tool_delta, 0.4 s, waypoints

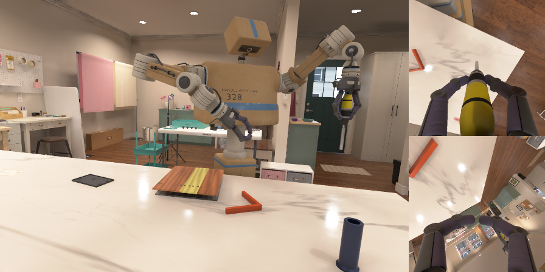R 181 134 902, 79 57 24, 16 -56 81, 6, tips 0 -11 130, 0 11 130. L 544 52 945, 1 100 0, 98 -1 19, 25, tips 0 21 146, 0 -21 146. Base. Camera 378, 1 16 99, 100 -4 0

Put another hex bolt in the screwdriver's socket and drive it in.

R510486485506523444501t500500500i500500500 L499499499500500500485t500476490i500533484 B500500501
